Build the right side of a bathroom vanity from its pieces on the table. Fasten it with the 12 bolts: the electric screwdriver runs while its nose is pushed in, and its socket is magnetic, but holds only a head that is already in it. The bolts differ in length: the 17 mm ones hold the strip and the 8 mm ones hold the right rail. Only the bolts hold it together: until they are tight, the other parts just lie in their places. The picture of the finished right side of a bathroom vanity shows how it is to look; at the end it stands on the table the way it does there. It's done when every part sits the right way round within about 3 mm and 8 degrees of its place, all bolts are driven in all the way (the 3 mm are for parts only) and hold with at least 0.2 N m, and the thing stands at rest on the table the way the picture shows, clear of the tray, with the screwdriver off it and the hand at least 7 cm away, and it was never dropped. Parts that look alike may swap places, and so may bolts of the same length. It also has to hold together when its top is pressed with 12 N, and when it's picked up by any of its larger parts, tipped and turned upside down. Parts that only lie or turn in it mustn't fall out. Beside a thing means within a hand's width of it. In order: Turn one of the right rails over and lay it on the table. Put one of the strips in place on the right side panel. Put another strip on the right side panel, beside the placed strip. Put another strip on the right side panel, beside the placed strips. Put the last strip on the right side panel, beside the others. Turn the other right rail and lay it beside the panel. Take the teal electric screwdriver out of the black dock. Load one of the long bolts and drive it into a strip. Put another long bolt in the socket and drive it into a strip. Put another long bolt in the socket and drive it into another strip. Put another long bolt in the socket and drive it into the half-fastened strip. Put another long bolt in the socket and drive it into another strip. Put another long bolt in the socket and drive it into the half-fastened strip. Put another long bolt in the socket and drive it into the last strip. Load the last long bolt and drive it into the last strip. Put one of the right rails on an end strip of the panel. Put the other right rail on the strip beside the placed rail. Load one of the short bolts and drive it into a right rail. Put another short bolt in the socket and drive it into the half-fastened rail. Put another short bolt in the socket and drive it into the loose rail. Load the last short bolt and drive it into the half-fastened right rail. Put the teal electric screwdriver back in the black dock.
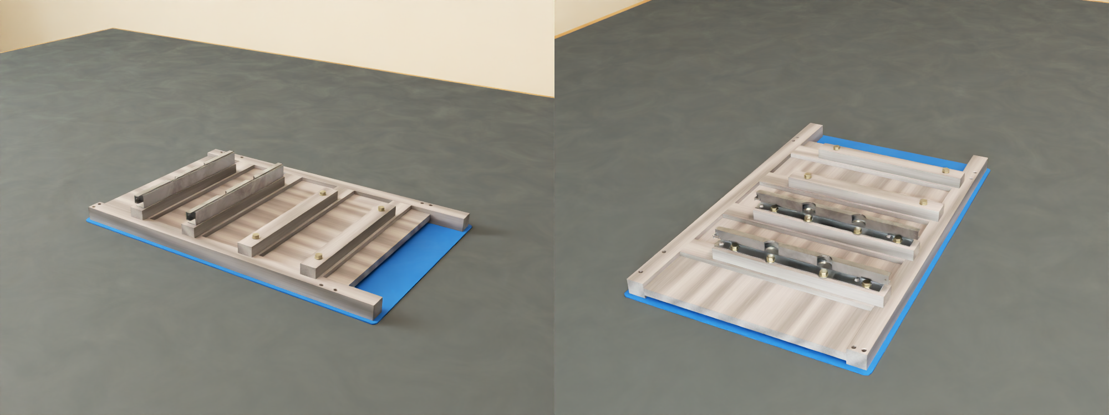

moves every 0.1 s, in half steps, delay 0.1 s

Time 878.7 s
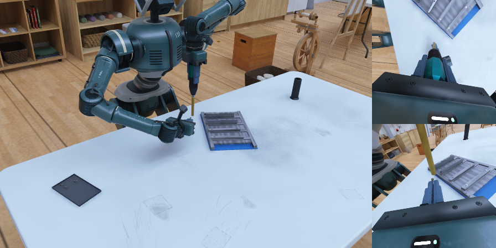C530 R507682565539527588591499459002e415644531 L508636565501600499552499415033e550573629

L490502495
L492502495
L493502497
L496504498
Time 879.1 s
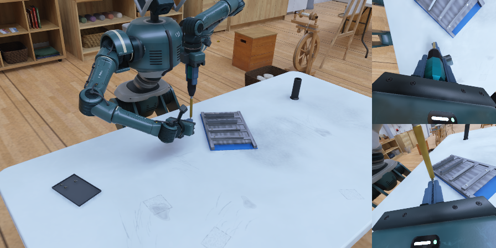C530 R507682565539527588591499459002e415644531 L506637564501600499552499415033e549574627

L497504499
L500504500
R500498500 L499502503500514500500
L500500504500530500500e505502501
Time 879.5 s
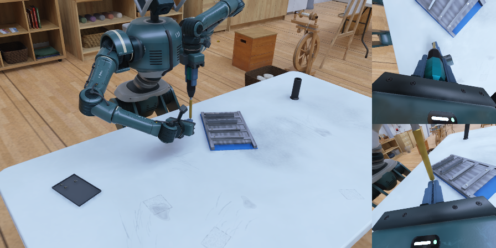C530 R507682565539527588591499459002e415644531 L506639564501600499549499413033e549575627

L502500503500538500500
L503500498500538500500
L500500496502538499500
R500498500502500499500 L496500498500538500500
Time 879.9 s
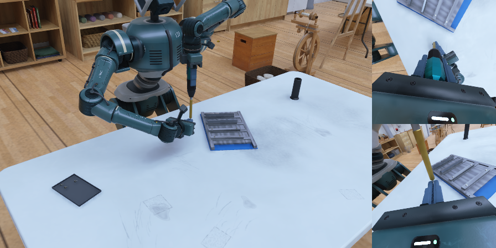C530 R507682565539527588591499459002e415644531 L506638564500600499526499403033e550576626

L494500501500540500500
L494500506498540501500
L500500507498538501500
L503500505499538503500
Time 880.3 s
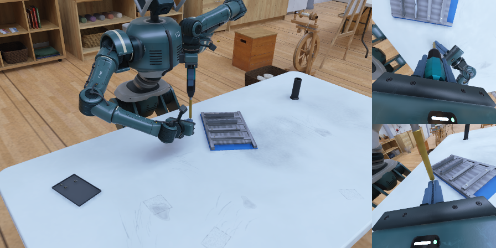C530 R507682565539527588591499459002e415644531 L505639565502600499497499400033e551578625

L503500501502538503500e509510499
L502500499503538501500
L499498498502538499500
L498496501500538500500
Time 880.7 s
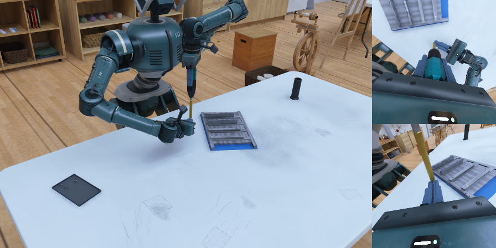C530 R507682565540527588591499459001e415645531 L505639566501600499469499405033e553580625

L498498501500538500500
L498498501501538502500
L500498500501538502500
L501498502501538502500
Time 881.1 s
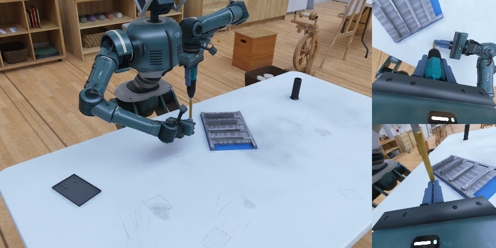C530 R507682565539527588591499459001e415645531 L505639566501600499444500417033e554583624

L501498502501538502500
L499498503500538500500e504504500
L499498503500538500500
L501498502501538502500
